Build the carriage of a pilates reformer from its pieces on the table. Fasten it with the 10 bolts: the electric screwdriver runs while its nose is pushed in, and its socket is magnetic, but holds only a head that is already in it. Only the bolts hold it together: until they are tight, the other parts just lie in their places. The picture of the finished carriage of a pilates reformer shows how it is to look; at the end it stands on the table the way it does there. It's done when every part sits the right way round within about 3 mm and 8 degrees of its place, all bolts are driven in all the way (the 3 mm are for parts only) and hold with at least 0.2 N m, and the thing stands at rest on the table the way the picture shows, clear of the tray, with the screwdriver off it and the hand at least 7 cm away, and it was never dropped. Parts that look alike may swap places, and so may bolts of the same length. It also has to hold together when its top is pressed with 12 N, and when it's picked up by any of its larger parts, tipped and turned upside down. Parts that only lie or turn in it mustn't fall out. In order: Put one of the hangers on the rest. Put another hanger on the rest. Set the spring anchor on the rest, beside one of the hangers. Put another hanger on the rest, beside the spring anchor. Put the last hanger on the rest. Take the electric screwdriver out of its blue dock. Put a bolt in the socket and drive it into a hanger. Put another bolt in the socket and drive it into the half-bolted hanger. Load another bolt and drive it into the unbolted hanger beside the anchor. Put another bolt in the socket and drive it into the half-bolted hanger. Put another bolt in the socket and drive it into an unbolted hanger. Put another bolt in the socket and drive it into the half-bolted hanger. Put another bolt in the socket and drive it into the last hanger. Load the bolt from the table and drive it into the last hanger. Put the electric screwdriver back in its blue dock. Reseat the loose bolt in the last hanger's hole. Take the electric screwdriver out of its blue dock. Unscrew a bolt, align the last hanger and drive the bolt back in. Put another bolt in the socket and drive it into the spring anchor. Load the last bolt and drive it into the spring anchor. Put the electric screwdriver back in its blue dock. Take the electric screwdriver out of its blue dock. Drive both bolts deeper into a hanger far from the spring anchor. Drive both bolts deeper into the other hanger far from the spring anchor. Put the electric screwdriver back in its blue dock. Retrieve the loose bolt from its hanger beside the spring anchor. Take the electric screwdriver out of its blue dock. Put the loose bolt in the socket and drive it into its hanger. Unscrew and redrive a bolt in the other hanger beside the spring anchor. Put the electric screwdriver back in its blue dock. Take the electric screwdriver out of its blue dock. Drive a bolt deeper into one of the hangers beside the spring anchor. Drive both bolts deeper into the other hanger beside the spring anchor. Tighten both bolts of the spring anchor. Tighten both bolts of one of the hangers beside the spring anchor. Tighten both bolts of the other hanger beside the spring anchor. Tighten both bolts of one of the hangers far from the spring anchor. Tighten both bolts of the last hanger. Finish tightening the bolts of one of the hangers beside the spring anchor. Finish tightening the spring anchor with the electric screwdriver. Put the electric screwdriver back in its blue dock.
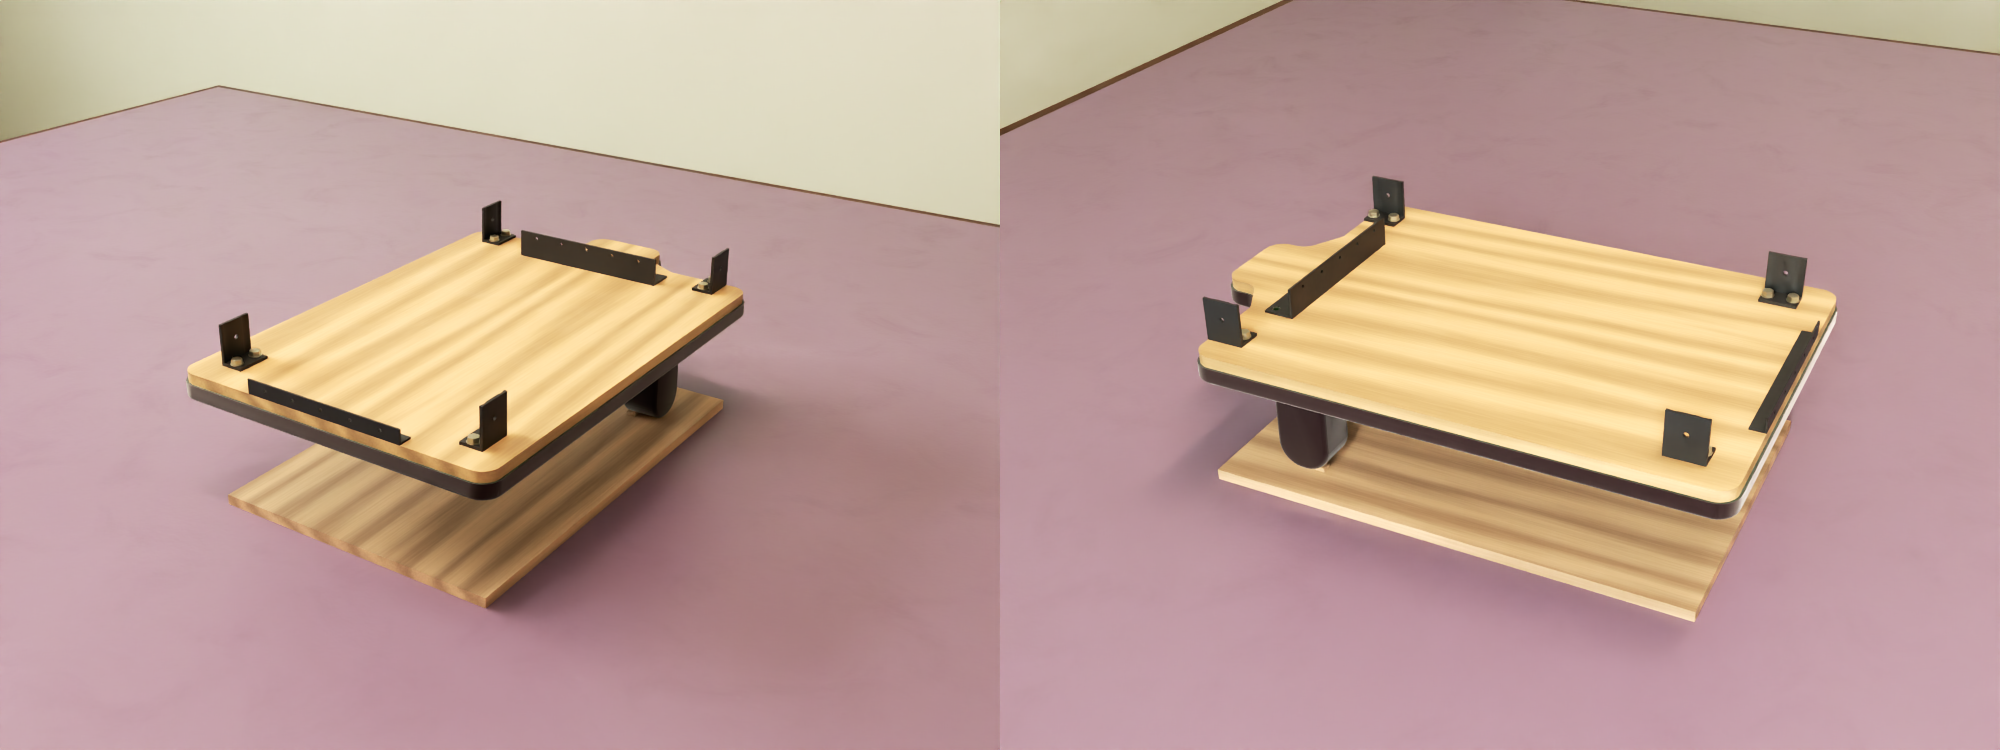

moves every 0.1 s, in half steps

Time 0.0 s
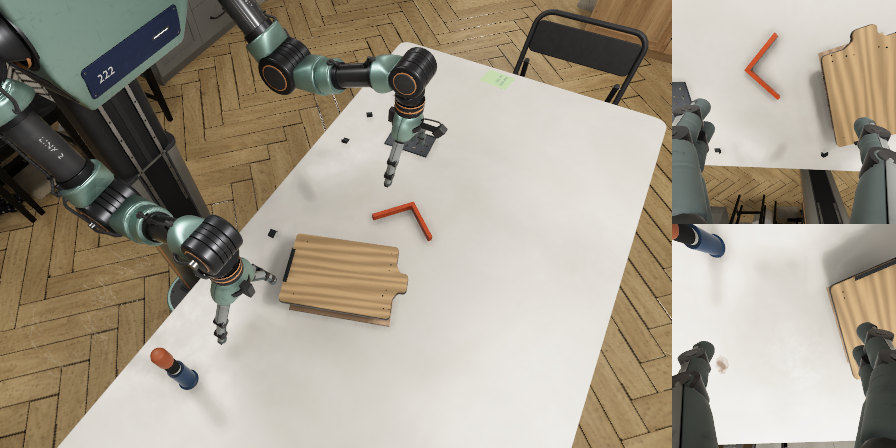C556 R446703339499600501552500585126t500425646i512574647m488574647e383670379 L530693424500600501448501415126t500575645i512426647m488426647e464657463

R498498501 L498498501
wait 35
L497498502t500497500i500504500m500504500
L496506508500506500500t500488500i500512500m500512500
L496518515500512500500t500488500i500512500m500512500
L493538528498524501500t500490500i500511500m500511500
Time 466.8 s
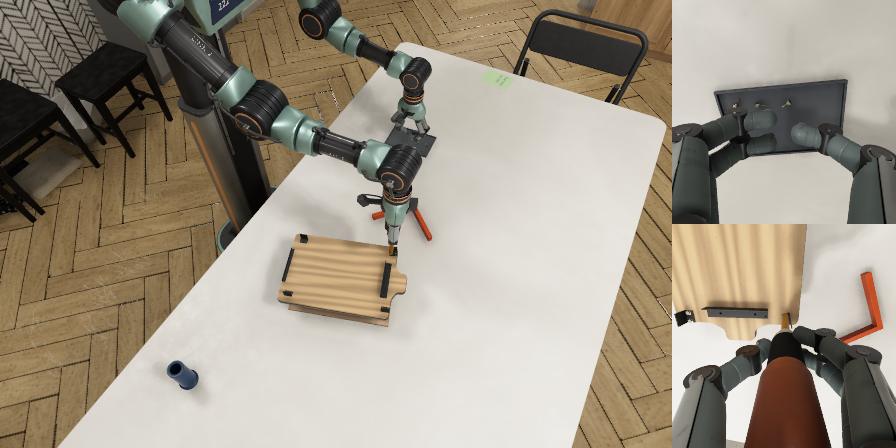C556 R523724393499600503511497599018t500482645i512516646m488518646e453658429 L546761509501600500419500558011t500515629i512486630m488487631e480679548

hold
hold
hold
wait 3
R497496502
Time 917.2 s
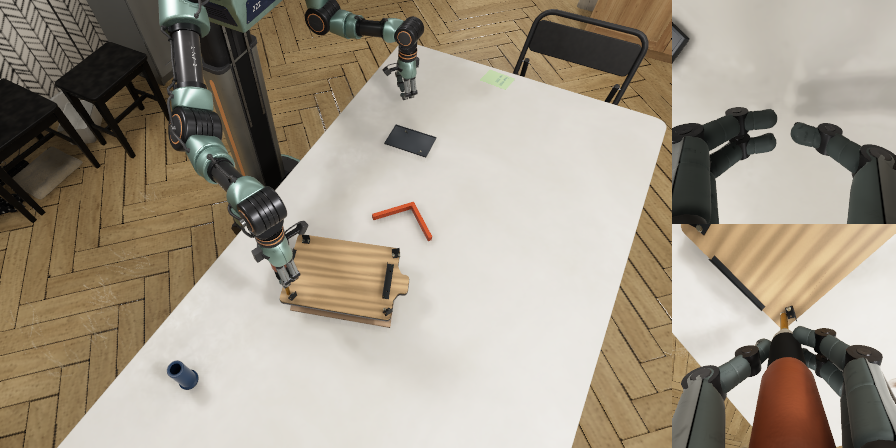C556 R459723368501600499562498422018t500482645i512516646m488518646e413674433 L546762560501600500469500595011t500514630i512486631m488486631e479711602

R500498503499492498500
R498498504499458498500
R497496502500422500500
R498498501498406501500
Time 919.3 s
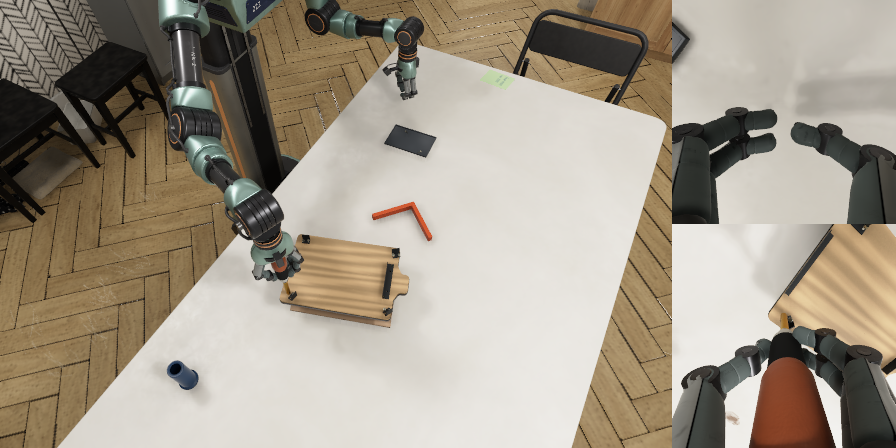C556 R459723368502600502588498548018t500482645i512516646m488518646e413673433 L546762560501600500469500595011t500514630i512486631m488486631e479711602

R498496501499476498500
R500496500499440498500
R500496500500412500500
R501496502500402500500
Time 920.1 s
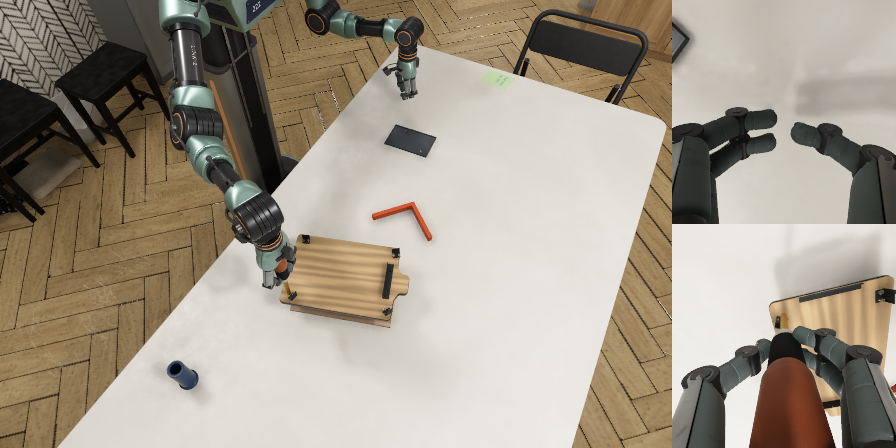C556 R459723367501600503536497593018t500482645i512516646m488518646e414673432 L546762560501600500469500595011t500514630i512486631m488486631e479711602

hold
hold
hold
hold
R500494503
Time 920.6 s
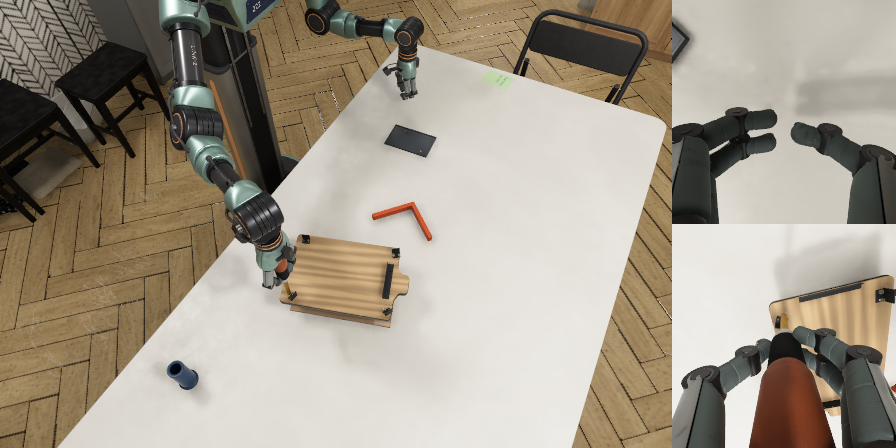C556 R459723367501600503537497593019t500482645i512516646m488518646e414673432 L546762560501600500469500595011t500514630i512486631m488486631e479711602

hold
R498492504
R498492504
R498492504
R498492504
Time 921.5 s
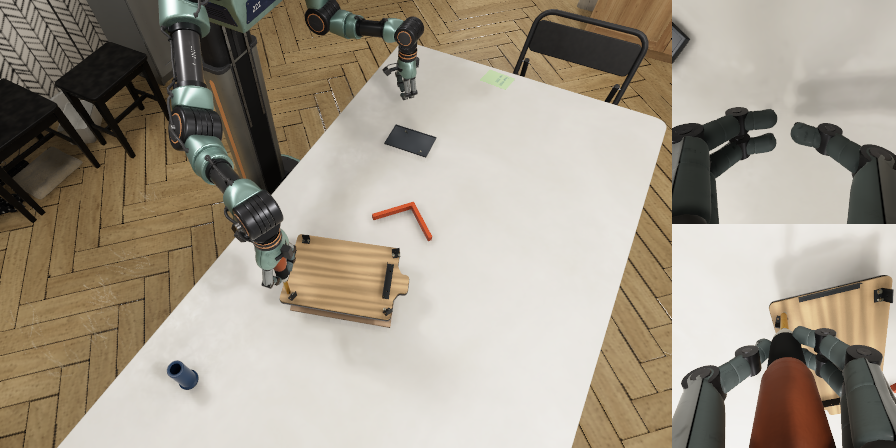C556 R459722367501600503537497593019t500482645i512516646m488518646e414672432 L546762560501600500469500595011t500514630i512486631m488486631e479711602

R498490504
R498490504
R498488504
R498488504
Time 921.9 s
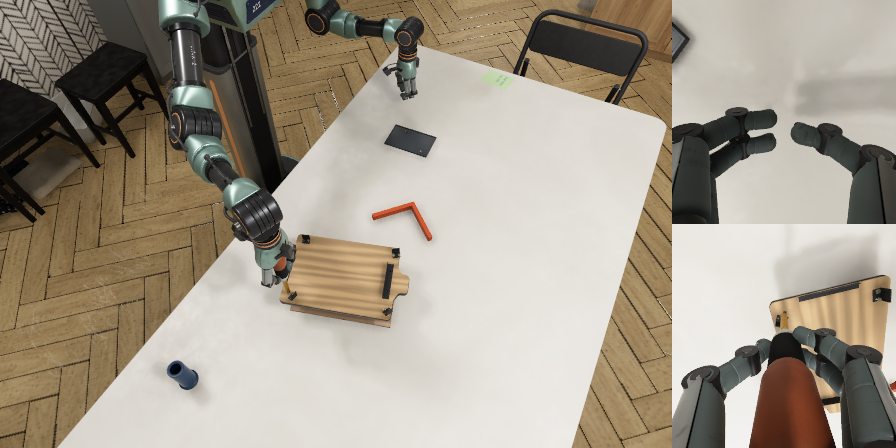C556 R459721367501600503537497593019t500482645i512516646m488518646e413672432 L546762560501600500469500595011t500514630i512486631m488486631e479711602

R498488504
R500488503
R500488503
hold
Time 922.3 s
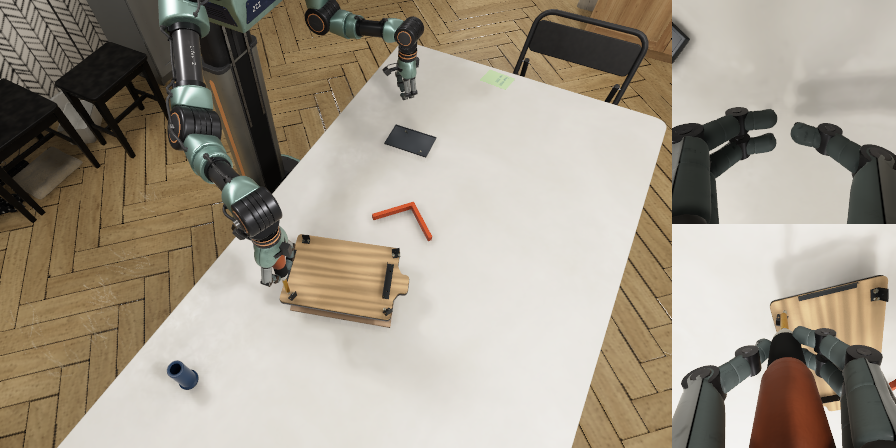C556 R459719367501600503537497593019t500482645i512516646m488518646e413672432 L546762560501600500469500595011t500514630i512486631m488486631e479711602

hold
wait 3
R501488504
R501482504
R500478503
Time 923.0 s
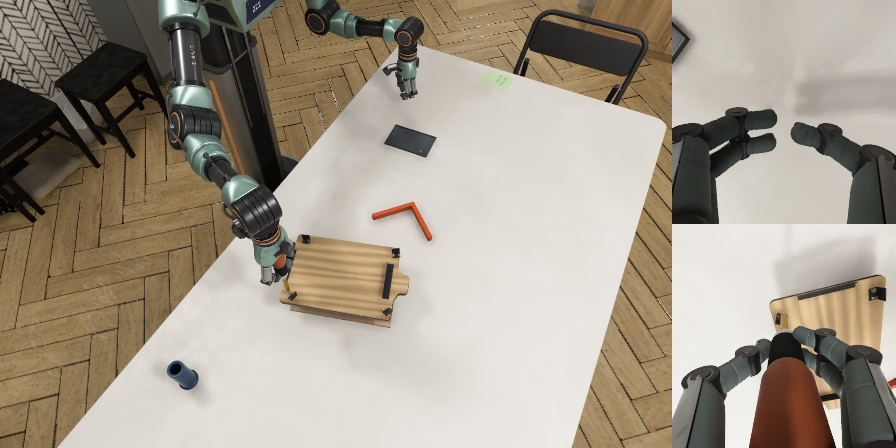C556 R459718367501600503537497593019t500482645i512516646m488518646e413671432 L546762560501600500469500595011t500514630i512486631m488486631e479711602

R498480504
R498484504
hold
hold
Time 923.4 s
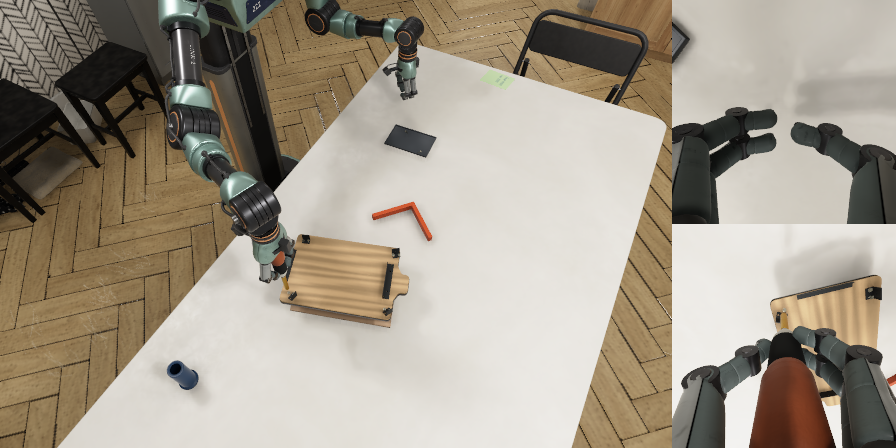C556 R459716367501600503537497593019t500482645i512516646m488518646e413671431 L546762560501600500469500595011t500514630i512486631m488486631e479711602

hold
hold
R500496503500508500500
R498494504500542500500
R499494506498576501500
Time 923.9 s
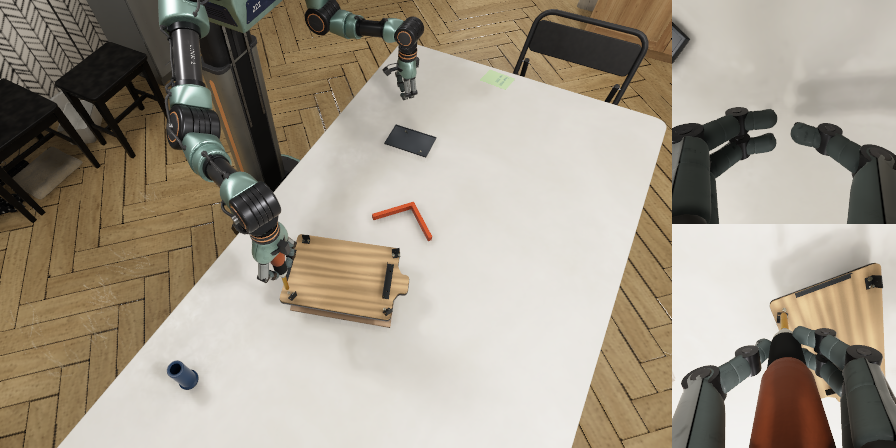C556 R459716367502600502554497584019t500482645i512516646m488518646e413671431 L546762560501600500469500595011t500514630i512486631m488486631e479711602

R498494507498594501500
R499496506500598500500
R498494504500598500500
R498494504500598500500
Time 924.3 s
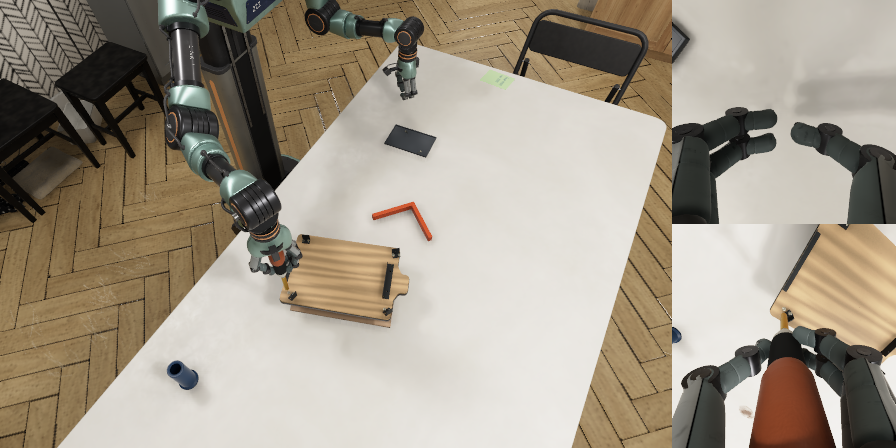C556 R459716368502600501595498531019t500482645i512516646m488518646e412671432 L546762560501600500469500595011t500514630i512486631m488486631e479711602

R499494506500600500500
R501496504500598500500
R501496504500596500500
R501494504499598498500
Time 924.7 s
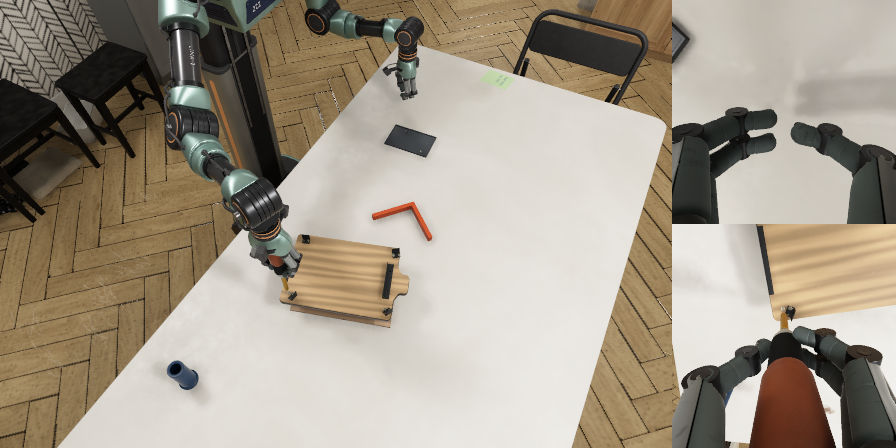C556 R459716368502600499593498463018t500482645i512516646m488518646e412672432 L546762560501600500469500595011t500514630i512486631m488486631e479711602

R499494506499600498500
R499494506500600500500
R499494506500598500500
R501496504500600500500
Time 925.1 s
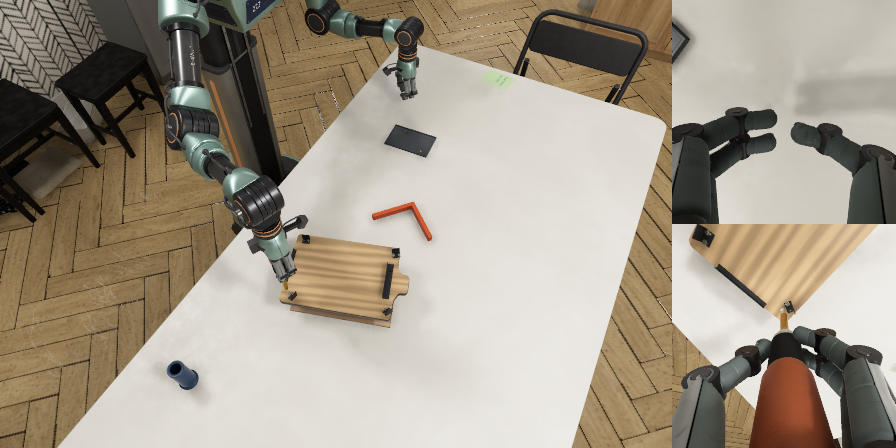C556 R459716368501600498547498412018t500482645i512516646m488518646e412672432 L546762560501600500469500595011t500514630i512486631m488486631e479711602

R502496503500598500500
R502496503500598500500
R502494503500600500500
R500494503498600501500
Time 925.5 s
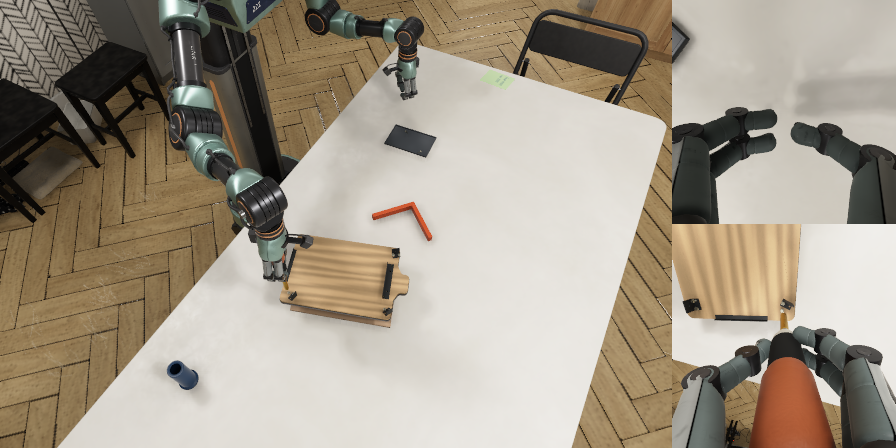C556 R460716368499600498479498402018t500482645i512516646m488518646e414672432 L546762560501600500469500595011t500514630i512486631m488486631e479711602

R500494503498600501500
R498496501500598500500
R498496501500598500500
R498494501500598500500
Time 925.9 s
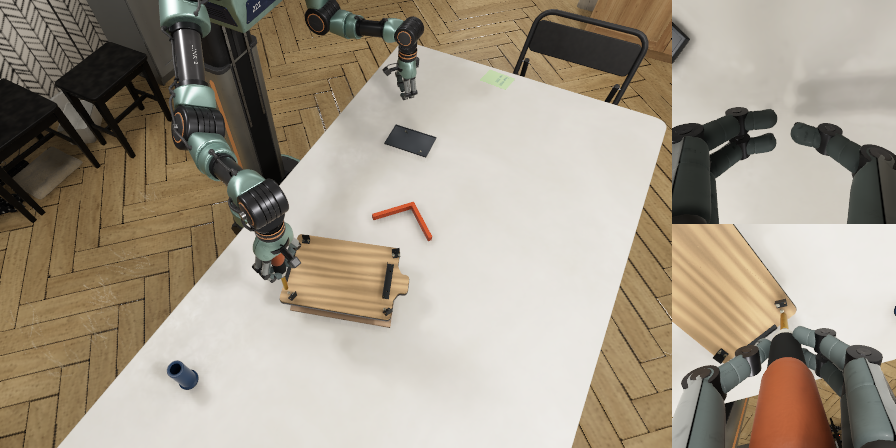C556 R460716368497600499421497438018t500482645i512516646m488518646e416672432 L546762560501600500469500595011t500514630i512486631m488486631e479711602

R500494503498600501500
R500494503497598500500
R500496503499596498500
R497494502500600500500
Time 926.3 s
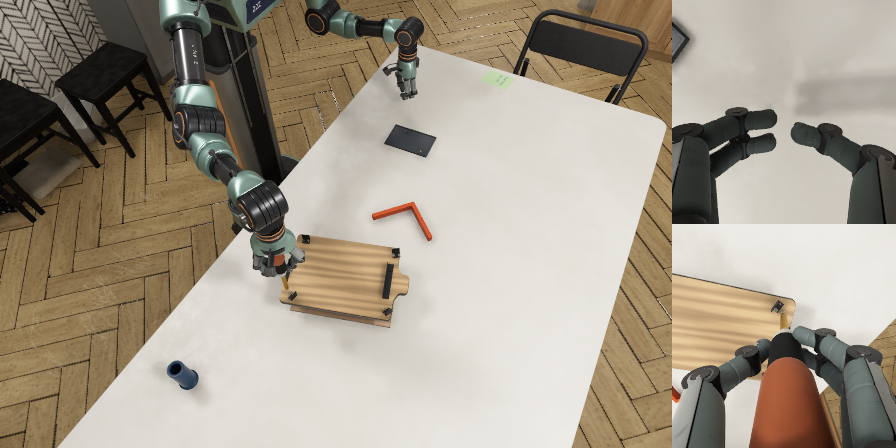C556 R460716367498600501400498503018t500482645i512516646m488518646e416671432 L546762560501600500469500595011t500514630i512486631m488486631e479711602

R497494502500600500500
R498494504500590500500
R498494504500556500500
hold
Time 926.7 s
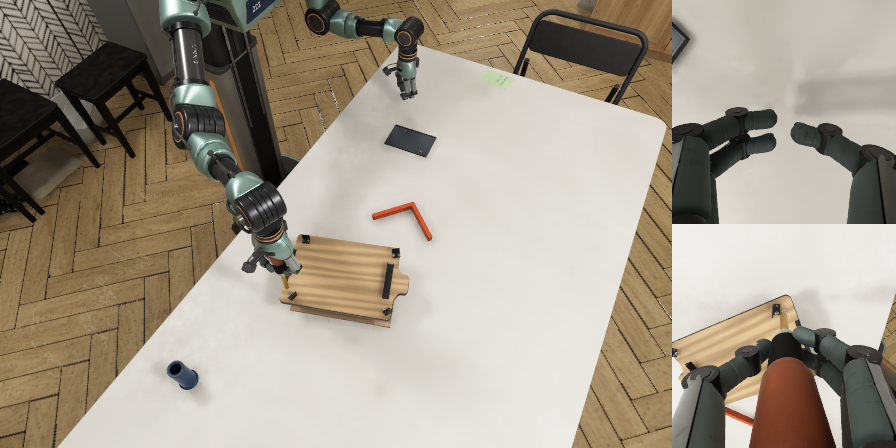C556 R459716367498600502414497552018t500482645i512516646m488518646e416671431 L546762560501600500469500595011t500514630i512486631m488486631e479711602

Rt500530484
R500496503
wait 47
R498496504
R498502504
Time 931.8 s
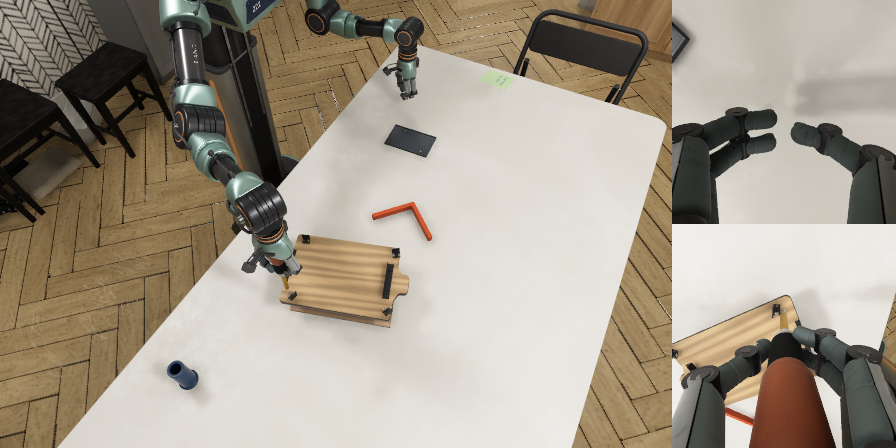C556 R459716367498600502414497552019t500481645i512516646m488518646e416670431 L546762560501600500469500595011t500514630i512486631m488486631e479711602

R498510504
R500516503
R500518503
R500514503
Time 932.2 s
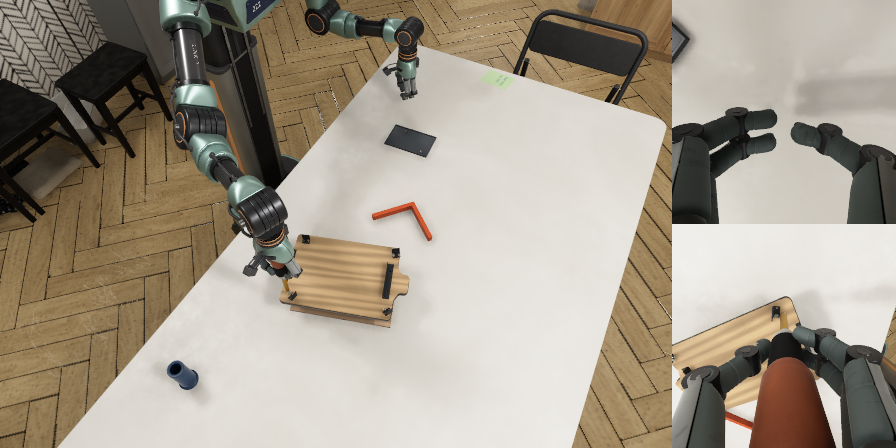C556 R459720367498600502414497552019t500481645i512516646m488518646e417671432 L546762560501600500469500595011t500514630i512486631m488486631e479711602

R499508506
hold
R500496503
hold
hold
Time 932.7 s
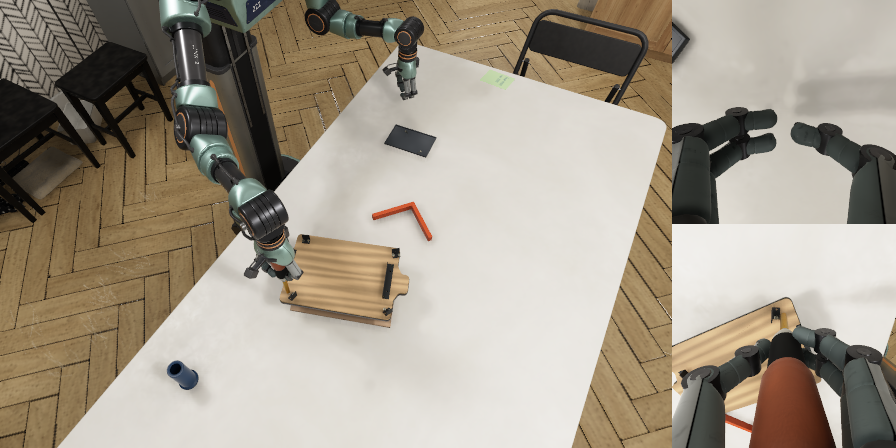C556 R459722367498600502414497552019t500481645i512516646m488518646e417672432 L546762560501600500469500595011t500514630i512486631m488486631e479711602

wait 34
R500496503
R498498504
R498500504
hold
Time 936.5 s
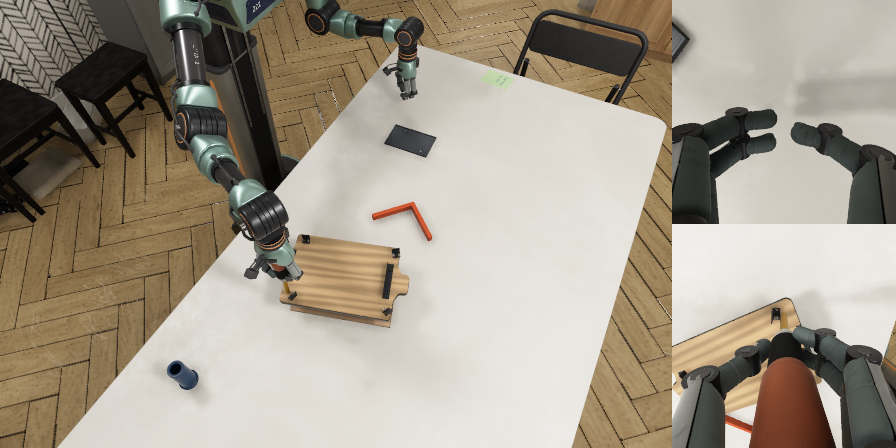C556 R459722367498600502414497552019t500481645i512516646m488518646e417672432 L546762560501600500469500595011t500514630i512486631m488486631e479711602

R498498504
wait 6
R498496504
hold
hold
R500496503
hold
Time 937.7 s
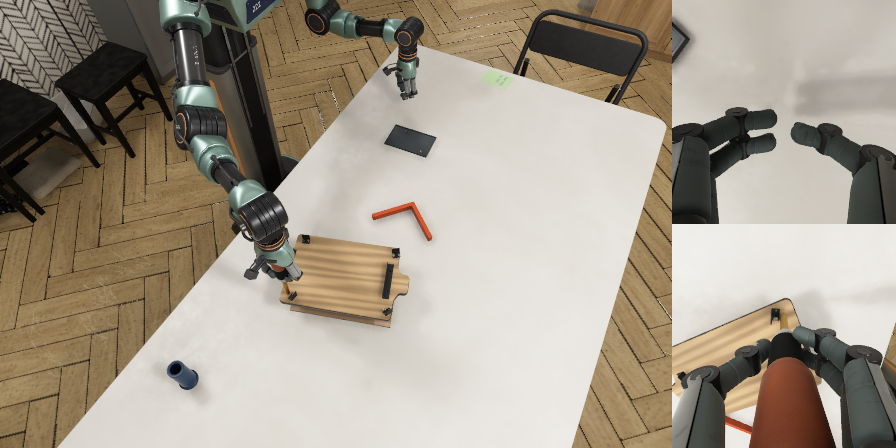C556 R459723367498600502414497552019t500481645i512516646m488518646e416672432 L546762560501600500469500595011t500514630i512486631m488486631e479711602

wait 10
R498496504
hold
R498498504t500530485
hold
hold
hold
R500496503
hold
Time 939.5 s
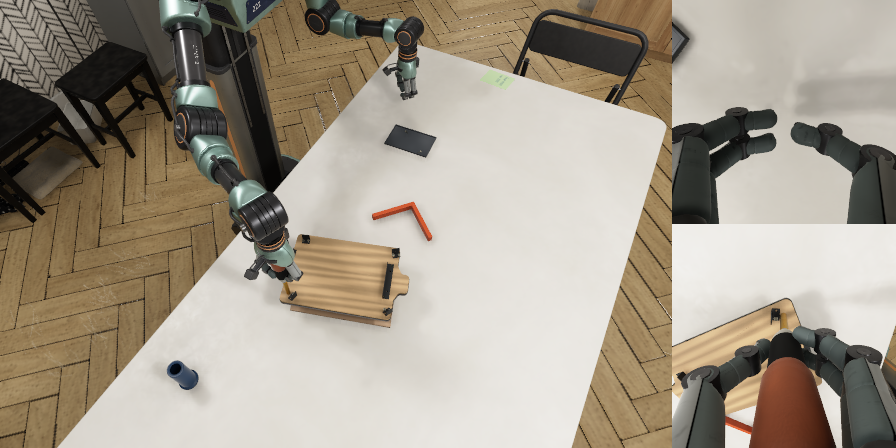C556 R459723367498600502414497552019t500481645i512516646m488518646e416672432 L546762560501600500469500595011t500514630i512486631m488486631e479711602

hold
hold
hold
hold
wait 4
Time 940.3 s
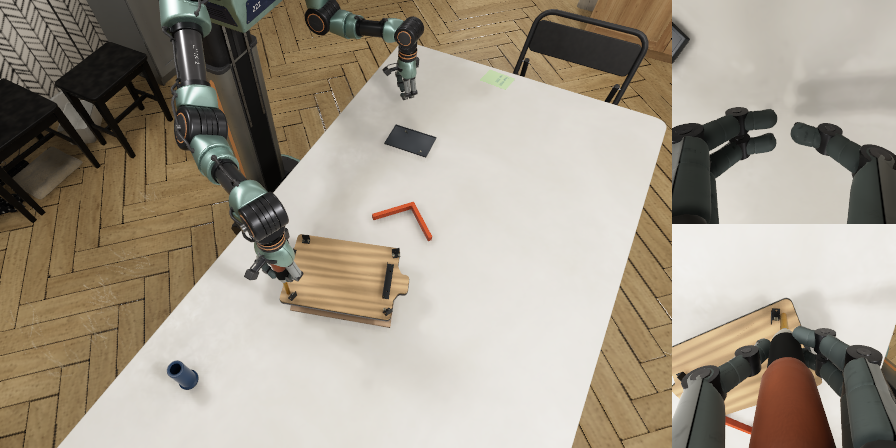C556 R459723367498600502414497552019t500481645i512516646m488518646e417672432 L546762560501600500469500595011t500514630i512486631m488486631e479711602

hold
hold
R498496504500476500500
R501496504500440500500
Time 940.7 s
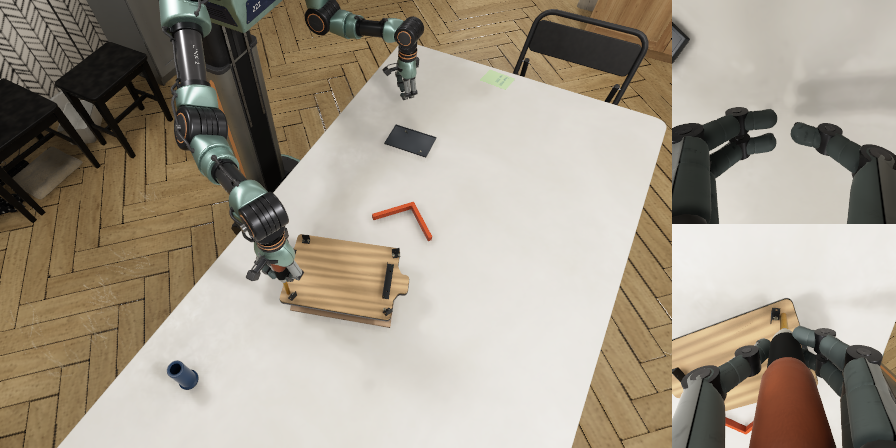C556 R459723367498600502409497541019t500481645i512516646m488518646e417672432 L546762560501600500469500595011t500514630i512486631m488486631e479711602

R501496504500412500500
R500496503500404500500
R498496504498426501500
R498496504498462501500
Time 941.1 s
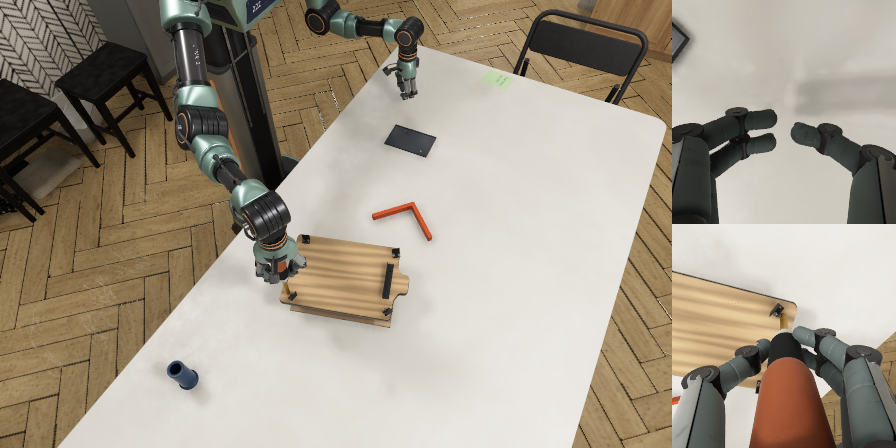C556 R460723367497600500401497486019t500481645i512516646m488518646e417673433 L546762560501600500469500595011t500514630i512486631m488486631e479711602

R498496504500490500500
hold
hold
hold
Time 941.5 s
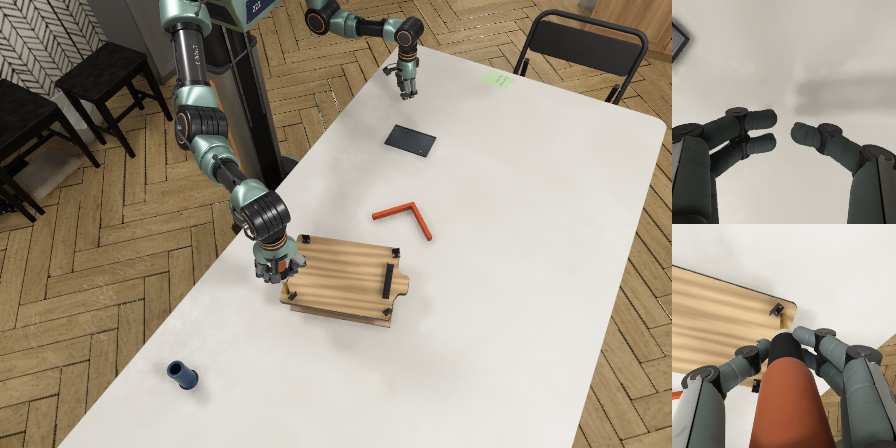C556 R460723367497600501401497485019t500481645i512516646m488518646e417673433 L546762560501600500469500595011t500514630i512486631m488486631e479711602

R500496503498496501500
R500496503499464498500
R500498503499428498500
R498498504500408500500
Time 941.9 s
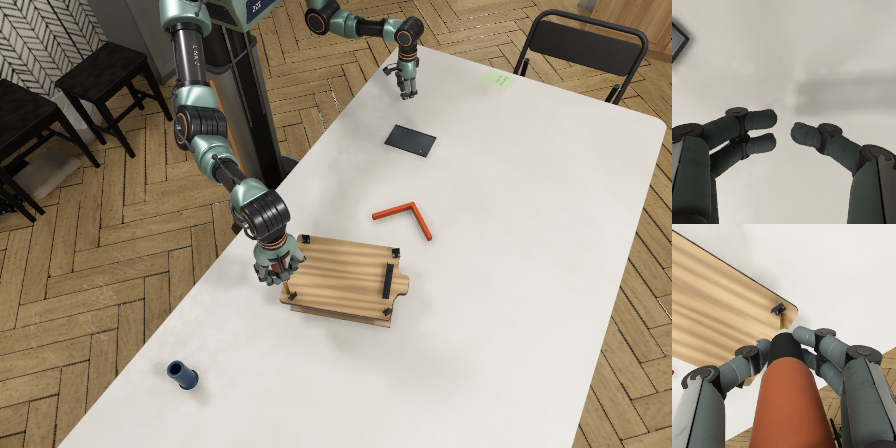C556 R460723367498600499411498454018t500481645i512516646m488518646e416673433 L546762560501600500469500595011t500514630i512486631m488486631e479711602

R499498506498408501500
R500498503500436500500
R500498503500472500500
hold
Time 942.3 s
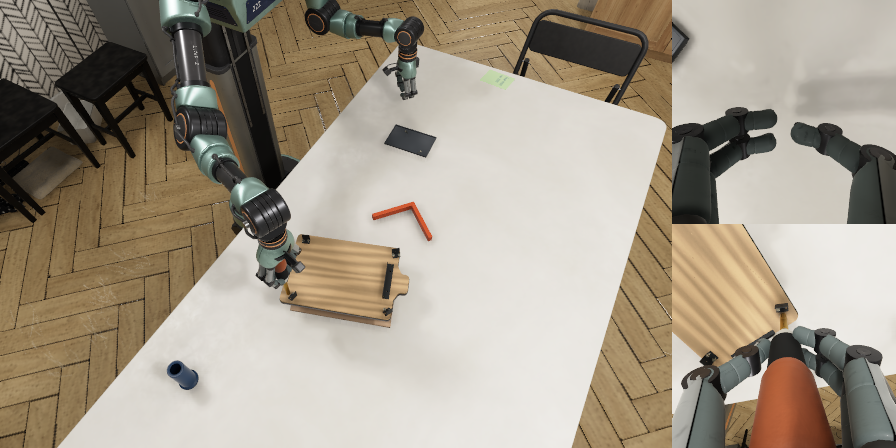C556 R460723368498600499434498425018t500481645i512516646m488518646e416673433 L546762561501600500469500595011t500514630i512486631m488486631e479711602

hold
hold
R500496503500492500500
R500496503500458500500
R498496504500422500500
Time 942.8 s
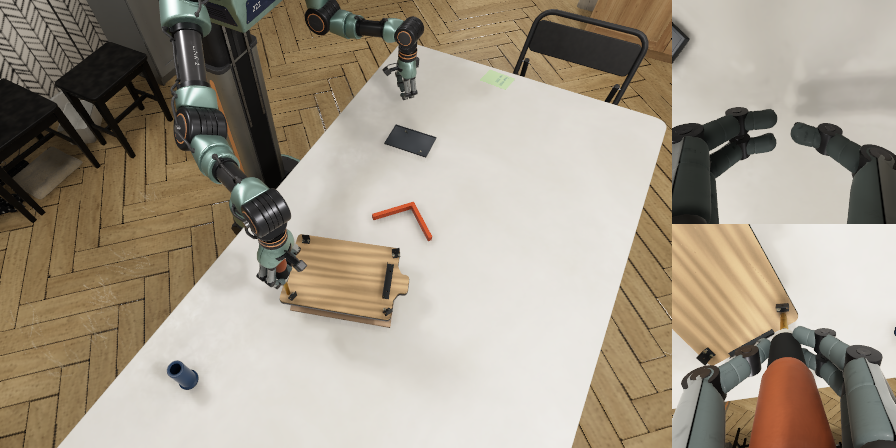C556 R460723368498600499443498418018t500481645i512516646m488518646e416673433 L546762560501600500469500595011t500514630i512486631m488486631e479711602

R498496504499406498500
R498496504499412498500
R498496504498444501500
R498496504498476501500
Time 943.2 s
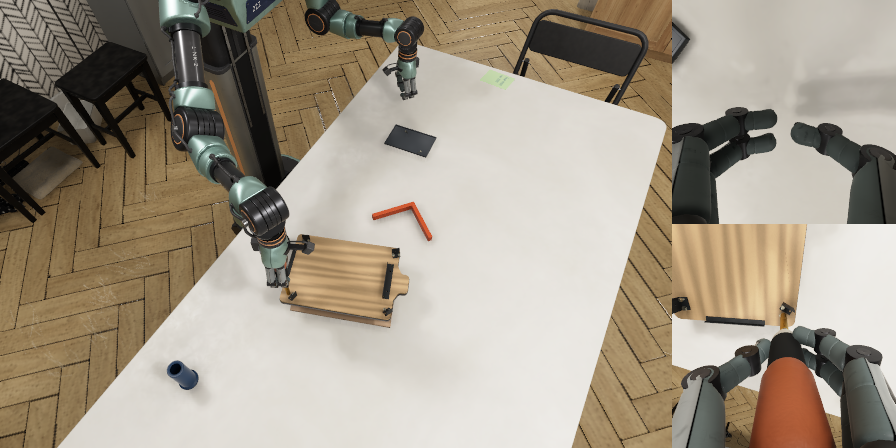C556 R460723368499600498496498400019t500481645i512516646m488518646e414674433 L546762560501600500469500595011t500514630i512486631m488486631e479711602

R500496503500496500500
hold
hold
hold
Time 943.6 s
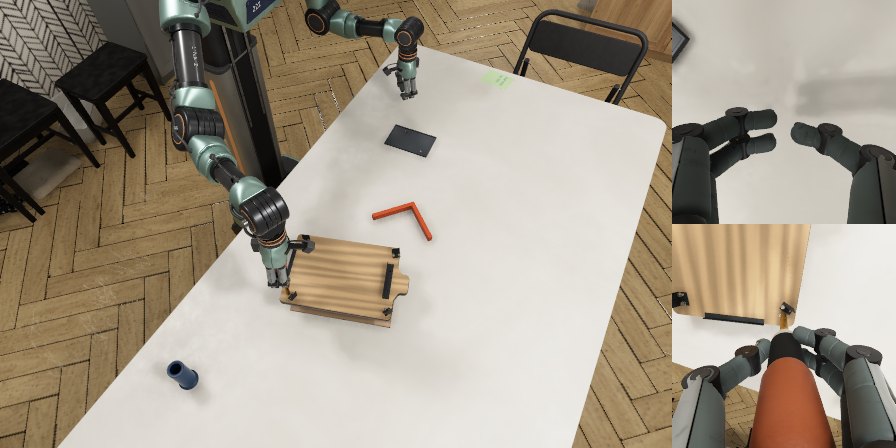C556 R460723368499600498498498400019t500481645i512516646m488518646e414674433 L546762560501600500469500595011t500514630i512486631m488486631e479711602

R500496503500482500500
R498496504500446500500
R498496504499416498500
R498496504499404498500
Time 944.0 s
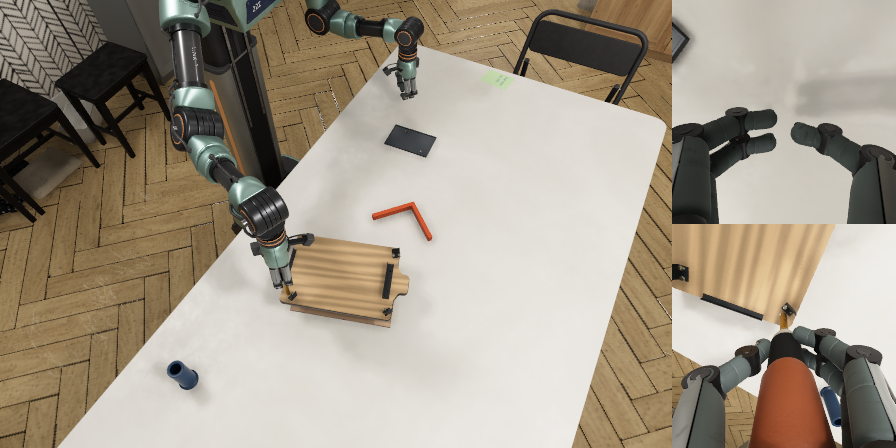C556 R460723368500600498530498405018t500481645i512516646m488518646e413674433 L546762560501600500469500595011t500514630i512486631m488486631e479711602

R498496504500420500500
R498496504498456501500
hold
hold
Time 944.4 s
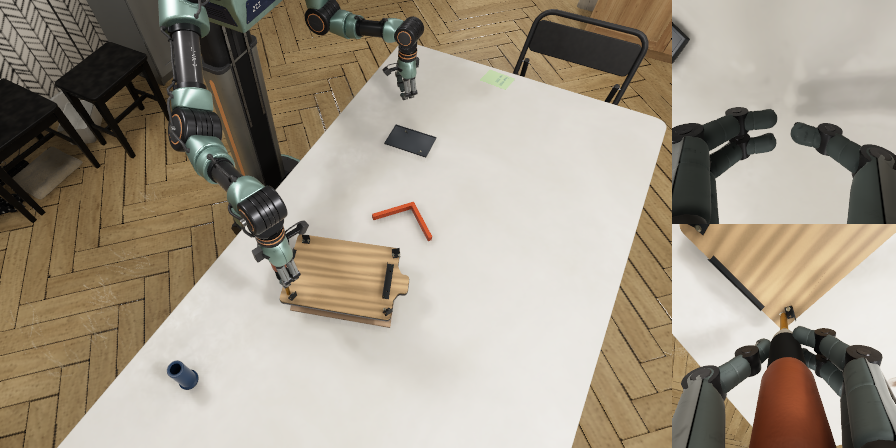C556 R459723368501600498562498422019t500481645i512516646m488518646e413674433 L546762560501600500469500595011t500514630i512486631m488486631e479711602

R498496501500500500500
hold
hold
hold
